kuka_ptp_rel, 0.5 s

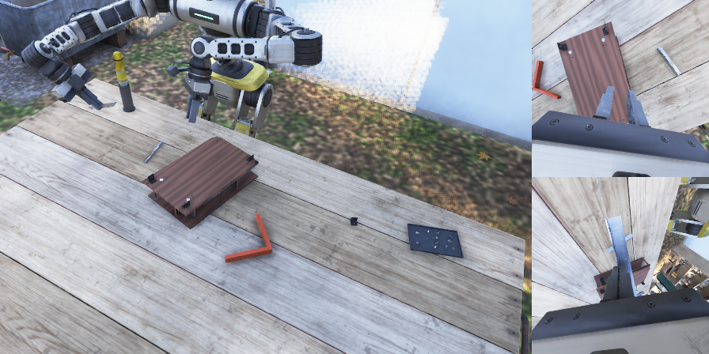R joints 75 32 -63 64 -73 101 -51, 501 -144 194, -32 51 -80, -93 -2 36, 1. L joints 109 47 -106 128 -103 76 41, 412 144 205, 38 -3 -93, -63 -74 -23, 24. Torso joints 383. Base. Camera 1196 763 921, -65 -30 -70, -46 89 6

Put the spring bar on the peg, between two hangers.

R: PTP_REL {A1 -2.27, A2 -4.89, A3 0.93, A4 -1.76, A5 4.57, A6 -3.30, A7 11.36}
R: GRIP(0.3)
L: PTP_REL {A1 1.90, A2 -15.04, A3 -2.15, A4 2.08, A5 -13.76, A6 1.44, A7 -10.66}
L: GRIP(19.8)
SET_torso({t1 2.5})
